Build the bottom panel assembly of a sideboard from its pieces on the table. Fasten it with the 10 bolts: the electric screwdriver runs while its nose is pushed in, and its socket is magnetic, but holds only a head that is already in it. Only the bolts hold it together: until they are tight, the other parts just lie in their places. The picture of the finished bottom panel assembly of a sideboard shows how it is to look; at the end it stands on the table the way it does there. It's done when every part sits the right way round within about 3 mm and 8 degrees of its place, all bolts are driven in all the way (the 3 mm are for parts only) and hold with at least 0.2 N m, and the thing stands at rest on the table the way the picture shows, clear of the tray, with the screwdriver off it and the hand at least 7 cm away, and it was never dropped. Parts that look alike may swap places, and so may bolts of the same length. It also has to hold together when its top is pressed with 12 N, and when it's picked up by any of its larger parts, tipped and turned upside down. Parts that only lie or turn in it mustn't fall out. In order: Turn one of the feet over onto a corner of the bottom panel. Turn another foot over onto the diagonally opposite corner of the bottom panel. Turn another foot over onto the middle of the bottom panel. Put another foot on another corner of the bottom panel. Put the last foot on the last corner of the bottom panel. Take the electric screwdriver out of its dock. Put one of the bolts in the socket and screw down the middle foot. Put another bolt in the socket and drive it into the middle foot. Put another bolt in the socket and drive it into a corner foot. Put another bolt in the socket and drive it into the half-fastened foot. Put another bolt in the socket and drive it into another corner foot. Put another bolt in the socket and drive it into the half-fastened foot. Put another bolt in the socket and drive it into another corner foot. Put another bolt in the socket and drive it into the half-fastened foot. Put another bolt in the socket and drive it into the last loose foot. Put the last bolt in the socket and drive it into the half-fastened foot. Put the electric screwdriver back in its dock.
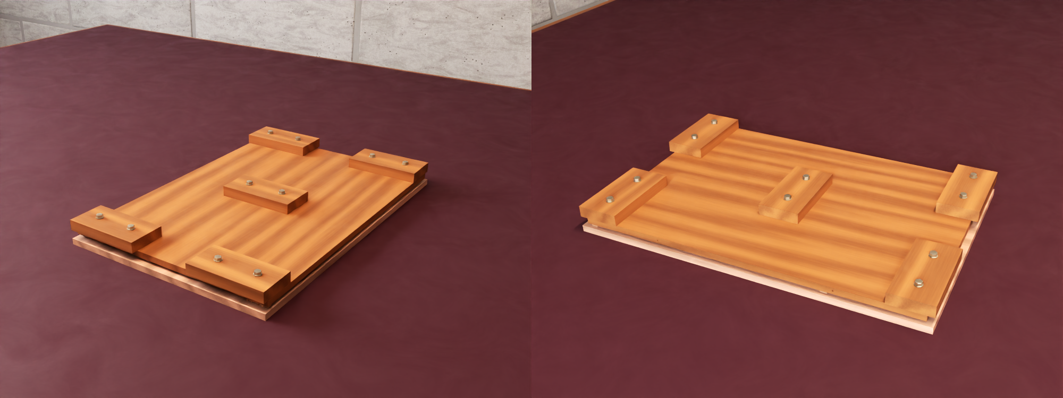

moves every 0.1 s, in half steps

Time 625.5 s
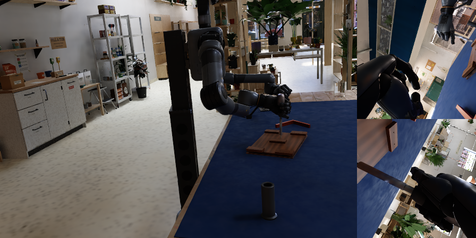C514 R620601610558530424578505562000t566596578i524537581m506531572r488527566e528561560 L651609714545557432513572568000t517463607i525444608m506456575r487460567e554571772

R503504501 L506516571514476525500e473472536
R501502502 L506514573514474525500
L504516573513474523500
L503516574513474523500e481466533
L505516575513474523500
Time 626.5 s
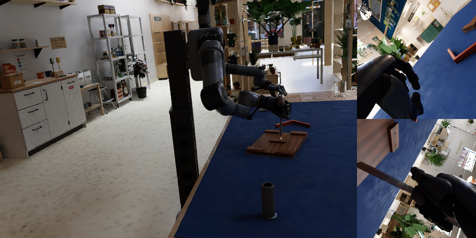C514 R620601611558531424578505562000t566596578i524537581m506531572r488527566e528562560 L653619755535589470450545574000t517463607i525444608m506456575r487460567e546553788

L504520573514474525500
L507518570513476523500e519454523
L507520570515476522500
L508520572516474524500
L505518575514474525500
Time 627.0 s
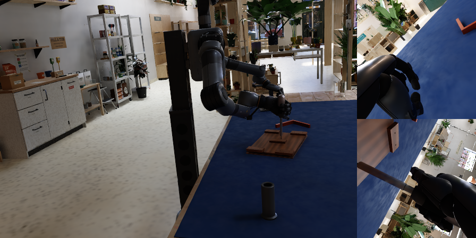C514 R620601611558531424578505562000t566596578i524537581m506531572r488527566e528562560 L654625775519598488426522564000t517463607i525444608m506456575r487460567e551542793

L505518575515476522500
L505520564514478520500
L505524552511482517500
L504526539509486512500
L501526525505490509500
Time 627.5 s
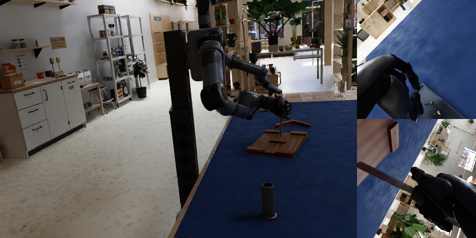C514 R620601611558531424578505562000t566596578i524537581m506531572r488527566e528562560 L655631791502600500413502550000t517463607i525444608m506456575r487460567e558539793

L499518513
L498512505
hold
hold
hold
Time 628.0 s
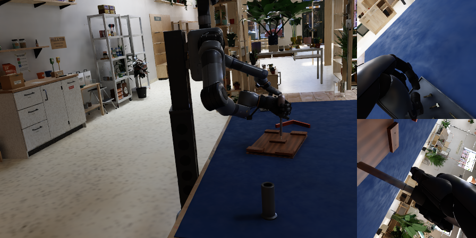C514 R620601611558531424578505562000t566596578i524537581m506531572r488527566e528562560 L655634793500600501412500548000t517463607i525444608m506456575r487460567e560541792

hold
hold
hold
hold
hold
hold
L500500500
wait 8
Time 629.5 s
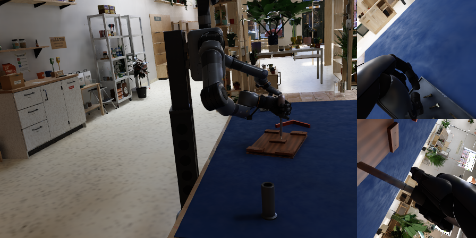C514 R620601611558531424578505562000t566596578i524537581m506531572r488527566e528562560 L655634793500600501412500548000t517463607i525444608m506456575r487460567e560541792

hold
hold
hold
hold
hold
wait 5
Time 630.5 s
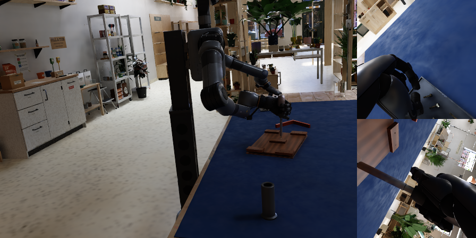C514 R620601611558531424578505562000t566596578i524537581m506531572r488527566e528562560 L655634793500600501412500548000t517463607i525444608m506456575r487460567e560541792

hold
hold
hold
hold
hold
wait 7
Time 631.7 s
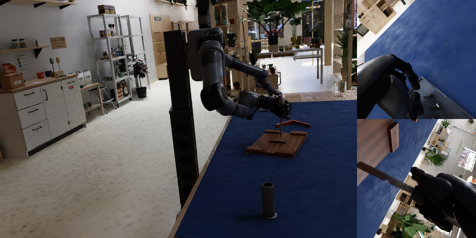C514 R620601611558531424578505562000t566596578i524537581m506531572r488527566e528562560 L655634793500600501412500548000t517463607i525444608m506456575r487460567e560541792

hold
hold
hold
hold
hold
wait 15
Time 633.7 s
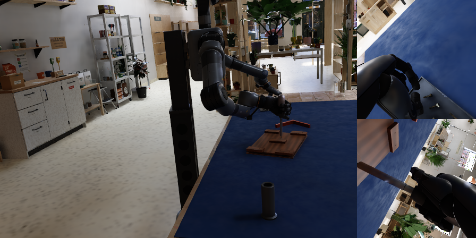C514 R620601611558531424578505562000t566596578i524537581m506531572r488527566e528562560 L655634793500600501412500548000t517463607i525444608m506456575r487460567e560541792

hold
R500500500
R502500499
R504500500
R504502500
R503502501
